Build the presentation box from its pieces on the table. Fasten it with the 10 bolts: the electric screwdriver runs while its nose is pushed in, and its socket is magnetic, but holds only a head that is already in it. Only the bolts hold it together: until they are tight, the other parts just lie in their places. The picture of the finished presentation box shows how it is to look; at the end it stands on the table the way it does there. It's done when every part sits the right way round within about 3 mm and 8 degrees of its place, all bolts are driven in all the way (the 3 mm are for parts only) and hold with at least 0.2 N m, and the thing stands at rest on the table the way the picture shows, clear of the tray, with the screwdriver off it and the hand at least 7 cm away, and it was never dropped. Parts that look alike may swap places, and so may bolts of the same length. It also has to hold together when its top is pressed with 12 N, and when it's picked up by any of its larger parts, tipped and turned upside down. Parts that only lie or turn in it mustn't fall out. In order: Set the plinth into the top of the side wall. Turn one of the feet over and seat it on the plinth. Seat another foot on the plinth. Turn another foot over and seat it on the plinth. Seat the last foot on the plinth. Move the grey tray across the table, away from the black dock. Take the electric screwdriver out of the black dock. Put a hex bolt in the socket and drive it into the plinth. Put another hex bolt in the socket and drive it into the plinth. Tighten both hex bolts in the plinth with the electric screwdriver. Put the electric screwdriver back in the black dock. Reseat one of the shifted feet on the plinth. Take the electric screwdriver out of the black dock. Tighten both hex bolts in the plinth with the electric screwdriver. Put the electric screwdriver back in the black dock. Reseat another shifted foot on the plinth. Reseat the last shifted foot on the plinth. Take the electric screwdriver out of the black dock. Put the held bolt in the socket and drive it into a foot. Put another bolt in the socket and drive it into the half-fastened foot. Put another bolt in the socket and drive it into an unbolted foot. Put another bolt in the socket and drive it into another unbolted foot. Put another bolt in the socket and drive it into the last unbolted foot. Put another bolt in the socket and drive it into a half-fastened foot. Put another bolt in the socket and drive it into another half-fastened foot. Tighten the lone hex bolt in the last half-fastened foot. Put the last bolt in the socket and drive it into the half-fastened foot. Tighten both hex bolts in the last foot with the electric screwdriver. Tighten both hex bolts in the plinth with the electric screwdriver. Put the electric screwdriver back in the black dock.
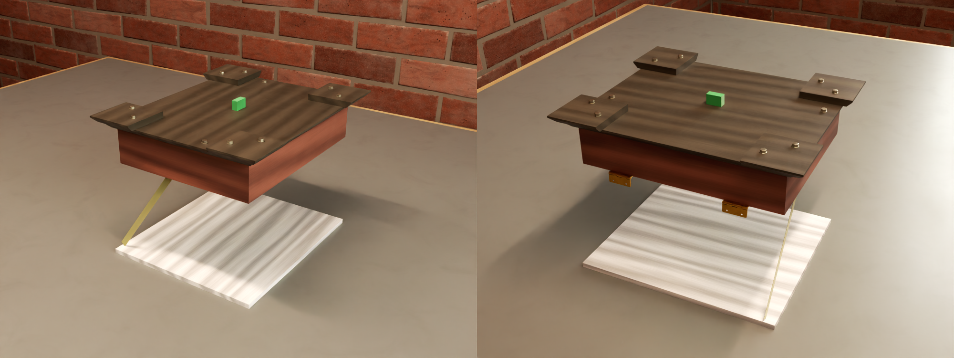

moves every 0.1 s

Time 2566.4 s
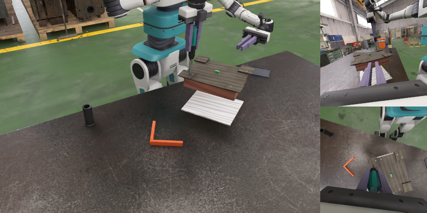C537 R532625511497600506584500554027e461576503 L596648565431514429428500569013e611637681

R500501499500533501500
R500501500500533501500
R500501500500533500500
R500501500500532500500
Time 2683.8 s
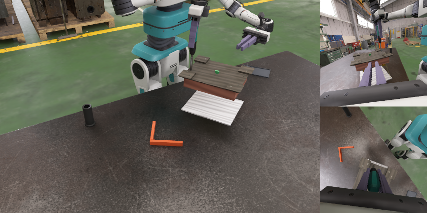C537 R534627526492600503534500594027e469575502 L596648565431514429428500569013e611637681

R501501500500536500500
R500502500499537499500
R500502500499537499500e492497501
R501502500500531500500
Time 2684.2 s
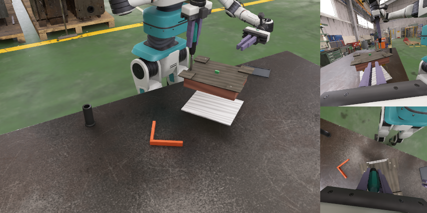C537 R534627526495600506578500563027e466574502 L596648565431514429428500569013e611637681

R501502500500517500500
hold
R500501500
hold
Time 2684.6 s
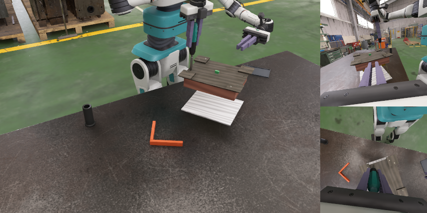C537 R534627526495600506583500555027e466574502 L596648565431514429428500569013e611637681

hold
R500502500500510500500
R501502500500525500500
R501502500500533500500
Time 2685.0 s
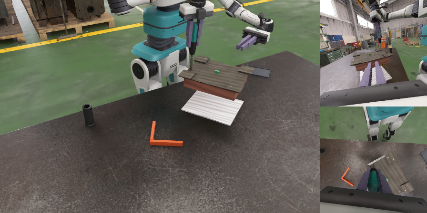C537 R535627526497600508594501534027e465574502 L596648565431514429428500569013e611637681

R501502500500536500500
R501501500499537499500e492496501
R501501499499537499500
R501501499500527500500
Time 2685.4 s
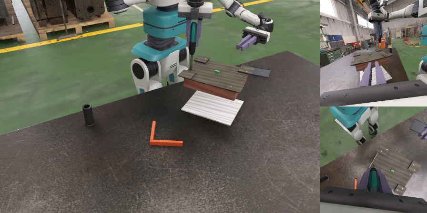C537 R535627526501600508598500481027e462573503 L596648565431514429428500569013e611637681

R501502499500512500500
hold
hold
hold
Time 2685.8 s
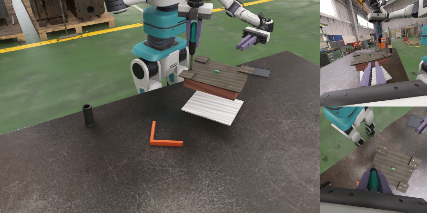C537 R535627526501600508597501475027e462573503 L596648565431514429428500569013e611637681

R501501499499503499500
R501502499499516499500
R501502499500529499500
R501501499500535499500
